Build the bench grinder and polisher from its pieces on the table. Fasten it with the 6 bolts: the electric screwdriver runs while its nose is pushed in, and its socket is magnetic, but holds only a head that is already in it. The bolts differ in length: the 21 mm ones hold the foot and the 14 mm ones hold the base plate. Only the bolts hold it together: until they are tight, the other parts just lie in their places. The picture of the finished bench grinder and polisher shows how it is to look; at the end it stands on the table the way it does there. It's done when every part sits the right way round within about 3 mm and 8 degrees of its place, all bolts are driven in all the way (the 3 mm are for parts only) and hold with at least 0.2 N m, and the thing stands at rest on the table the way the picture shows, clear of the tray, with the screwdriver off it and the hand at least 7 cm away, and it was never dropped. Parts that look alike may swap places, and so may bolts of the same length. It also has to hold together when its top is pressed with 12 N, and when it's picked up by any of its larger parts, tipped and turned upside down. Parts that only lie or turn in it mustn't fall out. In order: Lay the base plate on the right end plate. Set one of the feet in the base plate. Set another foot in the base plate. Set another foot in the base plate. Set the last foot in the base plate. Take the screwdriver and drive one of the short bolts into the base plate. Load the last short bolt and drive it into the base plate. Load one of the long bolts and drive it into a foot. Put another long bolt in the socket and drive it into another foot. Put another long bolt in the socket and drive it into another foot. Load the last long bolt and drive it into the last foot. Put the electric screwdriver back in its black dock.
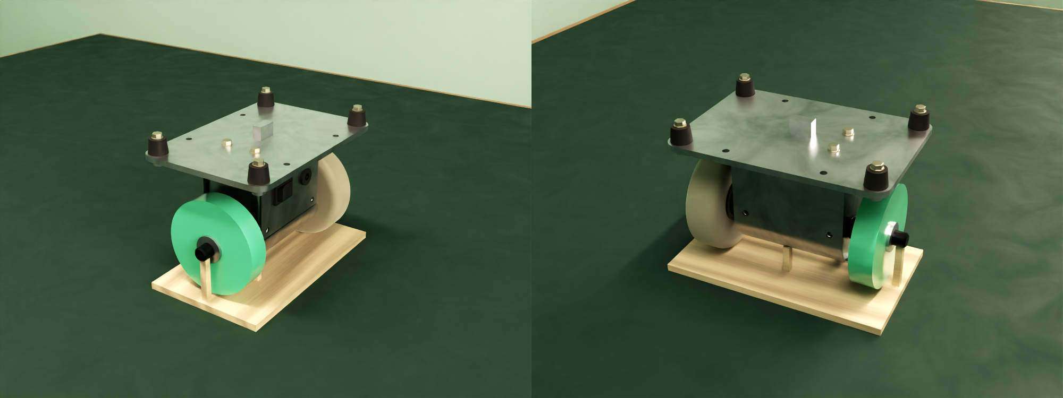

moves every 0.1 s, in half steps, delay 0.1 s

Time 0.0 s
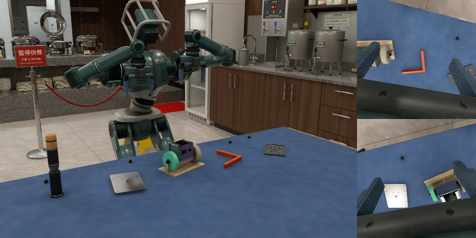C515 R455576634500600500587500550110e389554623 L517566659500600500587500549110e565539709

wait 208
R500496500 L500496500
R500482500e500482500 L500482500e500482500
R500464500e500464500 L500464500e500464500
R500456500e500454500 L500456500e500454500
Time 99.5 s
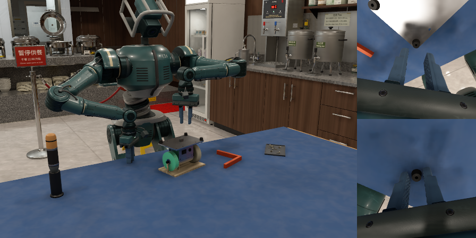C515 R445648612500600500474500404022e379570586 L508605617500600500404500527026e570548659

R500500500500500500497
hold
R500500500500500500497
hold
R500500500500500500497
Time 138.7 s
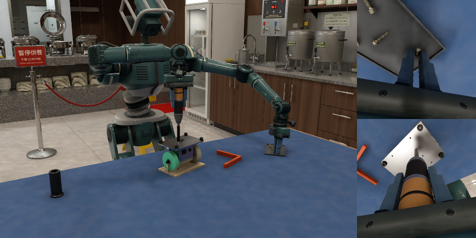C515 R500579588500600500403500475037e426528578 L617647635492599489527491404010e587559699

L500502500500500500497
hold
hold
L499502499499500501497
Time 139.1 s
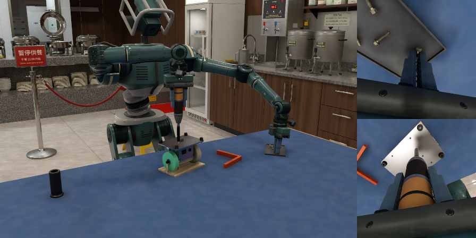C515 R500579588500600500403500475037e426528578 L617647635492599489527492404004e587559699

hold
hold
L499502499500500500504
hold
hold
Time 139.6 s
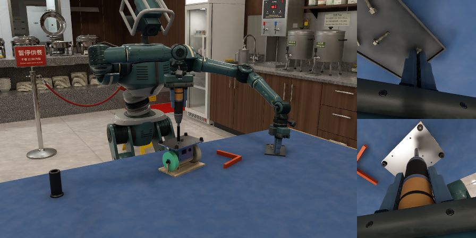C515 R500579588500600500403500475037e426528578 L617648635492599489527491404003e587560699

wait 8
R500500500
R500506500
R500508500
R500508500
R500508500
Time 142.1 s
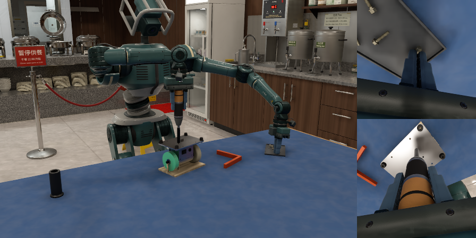C515 R500582588500600500403500475037e426529578 L617648635492599489527491404003e587560699

hold
hold
hold
Re500532494
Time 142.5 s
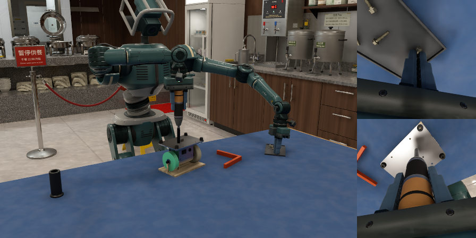C515 R500582588500600500403500475037e426529578 L617648635492599489527491404003e587560699

R500508500
R501510499
hold
R500510500
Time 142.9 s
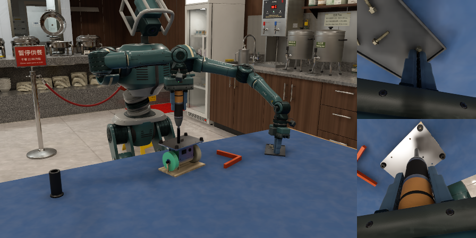C515 R500582588500600500403500475037e426533577 L617648635492599489527491404003e587560699

hold
hold
R500510500
hold
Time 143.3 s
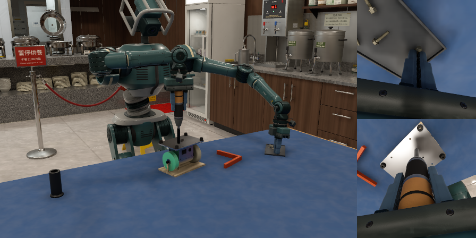C515 R500582588500600500403500475037e426533577 L617648635492599489527491404003e587560699

R500510500
R500510500
R500512500
hold
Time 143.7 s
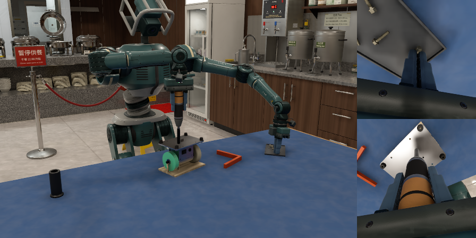C515 R500583588500600500403500475037e426533577 L617648635492599489527491404003e587560699

hold
hold
hold
R500510500
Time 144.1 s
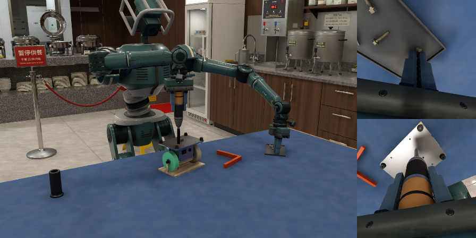C515 R500583588500600500403500475037e426533577 L617648635492599489527491404003e587560699

R500512500
hold
hold
hold
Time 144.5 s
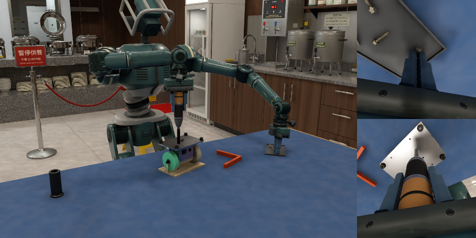C515 R500583588500600500403500474037e426533577 L617648635492599489527491404003e587560699

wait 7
Re502534496
L501500499
hold
L503498500
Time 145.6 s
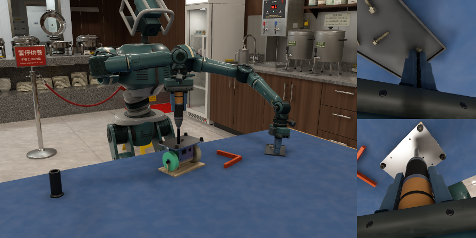C515 R500583588500600500403500474037e427537577 L617647635492599489527491404003e587560699

hold
L504500499
L503502500500500500515
L501502501500500500507
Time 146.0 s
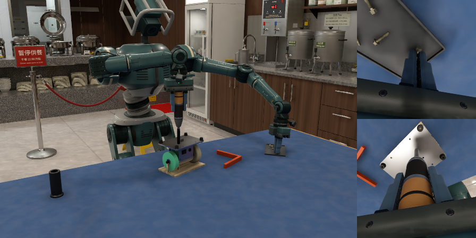C515 R500583588500600500403500475037e427537577 L618647635492599489527491404003e587560699

hold
hold
hold
L501502499503500497500
L501502499506500495500
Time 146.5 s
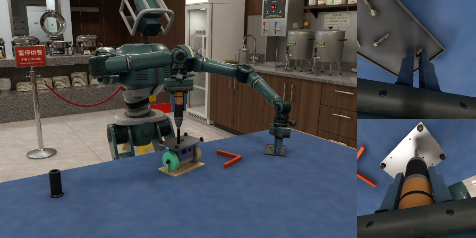C515 R500583588500600500403500475037e427537577 L618647635492599488527491404010e587560699

L501504499510500493500
L500504497513500491500
L501504499512500492500
L500504500509500495500
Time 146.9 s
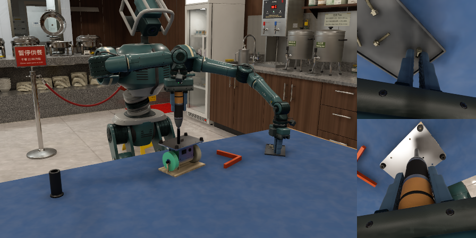C515 R500583588500600500403500475037e427537577 L618648635497600496527497404010e586559696

L500502500
hold
hold
L500502500500500500497
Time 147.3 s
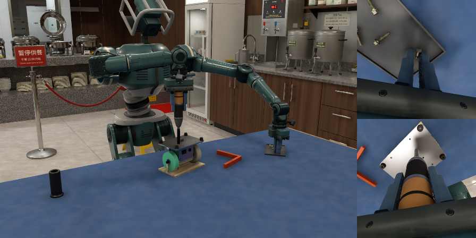C515 R500583588500600500403500475037e427537577 L618648635499600500527500404010e586559694

hold
L501502499500500500497
hold
hold
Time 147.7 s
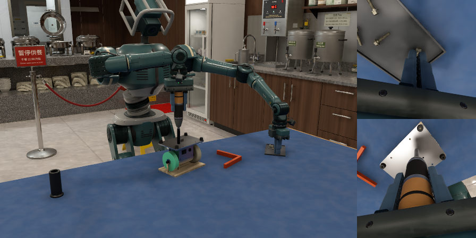C515 R500583588500600500403500475037e427537577 L618648635500600500527500404003e586559694

L500502500
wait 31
R500510500
L500496497
R501508499 L499490496499502501500
R501502499 L499482487496510504500
R500496500 L497476476493520507500
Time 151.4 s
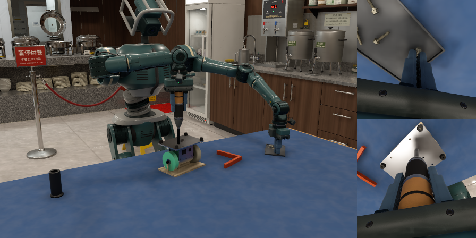C515 R500583588500600500403500475037e427537577 L618647635499600499526500404003e586558695

R500490500 L491468465487530509500
R501480501 L481460458482536510500
R507464507 L473456455479544513500e502486496
R513452512 L463456453477550513500
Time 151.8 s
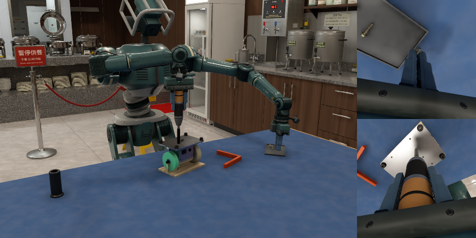C515 R500581587499600500403499475037e427536577 L616640628492599491506491401003e586557695

R526448517 L456458454472550511500
R535442525 L449460457471550510500
R545442532e548460521 L441462464468550507500
R553442538e552444531 L437462468466550507500
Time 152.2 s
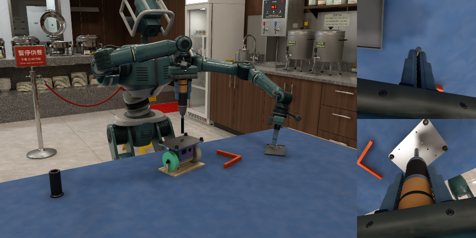C515 R506570591499600500403499475037e433530580 L606631618478595477470471409003e587556695

R558448544 L436466474464548505500
R562456549 L433470476464546502500
R562468549 L432468478463544501500
R557482546 L430468476460544501500
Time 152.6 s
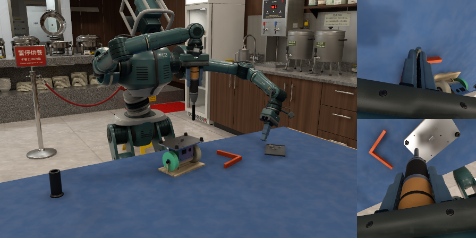C515 R518559601499600500403499474037e446521588 L592623611464586463442449436003e588556700

R549494540 L430468479458542498500
R541500531 L429470480456540496500
R526506520 L427470485455538495500
R515508511 L426470489454538493500
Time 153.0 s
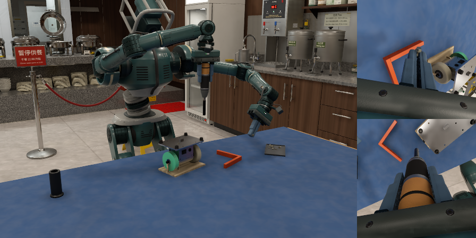C515 R529557610499600500403499475037e458519596 L577616606453573451426437477003e588559705

R507506505 L425472492452536492500
L425476494452532492500
L428478497451530490500
L431480498450528489500
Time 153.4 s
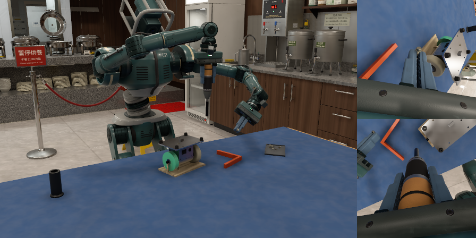C515 R531559611500600500403500475037e460520597 L560610604443558442421441520003e587563710

L429486502447526489500
L427490509445524487500
L432494517447520486500
L439496522450518486500
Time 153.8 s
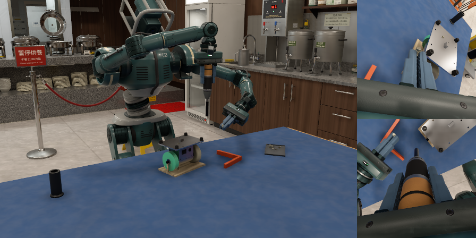C515 R531559611500600500403500475037e459520597 L545606605435539435424464554003e585570714

L451500523455514489500
L461504522462510491500
L473506518475508493500
L482506513485504495500
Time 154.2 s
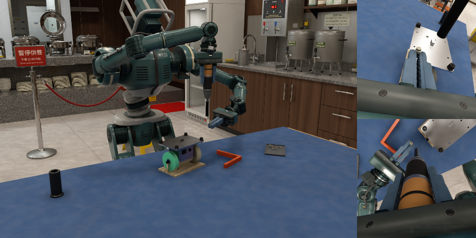C515 R531559611500600500403500475037e459520597 L534606609431522431428493569003e581578720

L490504507492502497500
hold
hold
hold
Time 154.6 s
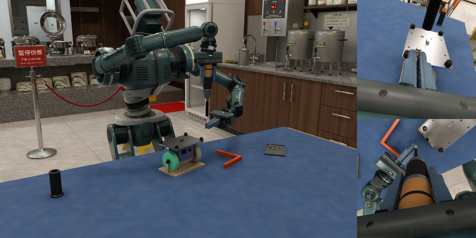C515 R531559611500600500403500475037e459520597 L531607611430519431430500571003e580580722

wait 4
R500502500
R500510500
R501520499
R501526499
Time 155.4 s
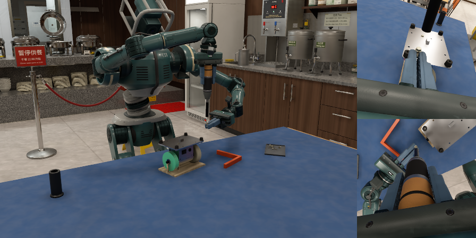C515 R531560611500600500403500475037e459521597 L531607611430519431430500571003e580580722

R500524500
R500518500
R500514500 L501498501
R500510500
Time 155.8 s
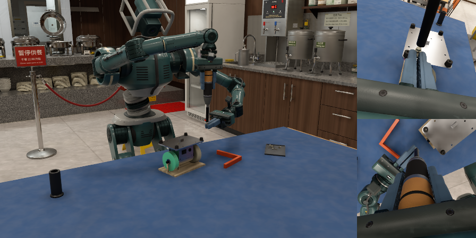C515 R532565611500600500403500474037e459523596 L531607611430519431430500571003e580580722

R499508501
R499510501
R499510501
R500508500
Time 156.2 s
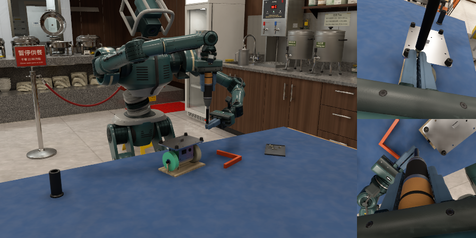C515 R532567611500600500403500475037e459524595 L531607611430520431430500571003e580580722

hold
hold
hold
hold
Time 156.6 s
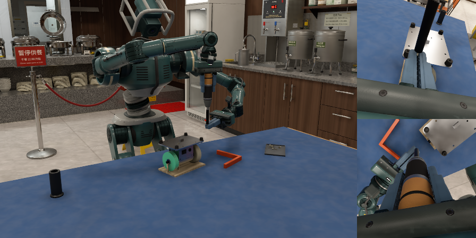C515 R532568611500600500403500475037e459525595 L531607611430520431430500571002e580580722

L500496500499500501500
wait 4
L500498500499500501514
L500498500499500501511
hold
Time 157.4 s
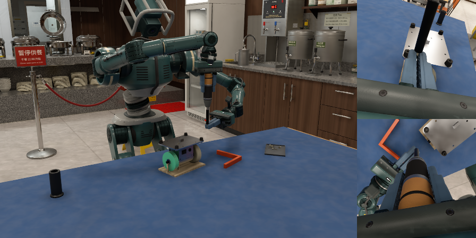C515 R532568611500600500403500475037e459524595 L531607611430519431430500571007e580580722

hold
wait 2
R500496500
R500492500 L501500501
R500488500 L504498504
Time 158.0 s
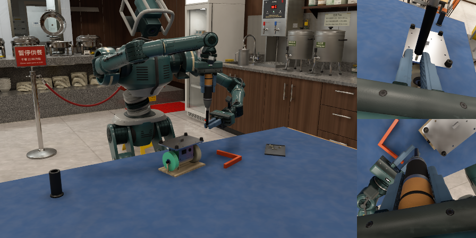C515 R532568611500600500403500475037e459525595 L531607611430519431430500571013e579580722

R496482498 L509498510500500497500
R488476495 L517498517500502494500
R474474489 L530500524501504489500
R461476484 L546502531501504477503
